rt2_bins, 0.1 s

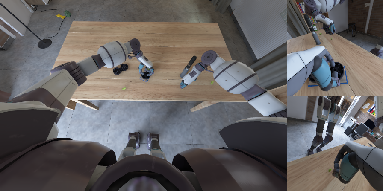R 477 -302 812, 0 0 -100, -57 82 0, 0, tips 23 52 132, 28 65 134, 9 56 78. L 579 10 789, -33 5 -94, 15 99 0, 9, tips 24 -37 134, 26 -79 135, 9 -55 93. Base. Camera 108 3 1504, 36 2 -93, 6 -100 0

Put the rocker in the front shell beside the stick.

0 128 128 128 128 128 128 255 128 128 128 128 128 128 128 128 128 127 128 129 128 128 128 233 128 130 128 128 128 128 128 128 128 128 128 128
